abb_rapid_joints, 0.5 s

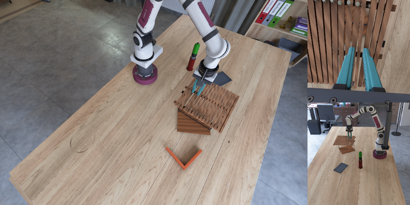R joints 11 19 104 -19 67 -119, 368 -72 195, -1 0 -100, -100 0 1, 17. Camera 410 -489 725, -28 41 -87, 82 57 0
MoveAbsJ [10.8,18.6,104.4,-18.7,67.0,-118.9], vmax, fine, tool0;
g_MoveTo 16.7;

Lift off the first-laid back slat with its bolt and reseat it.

MoveAbsJ [10.9,19.3,105.6,-17.9,64.5,-118.1], vmax, fine, tool0;
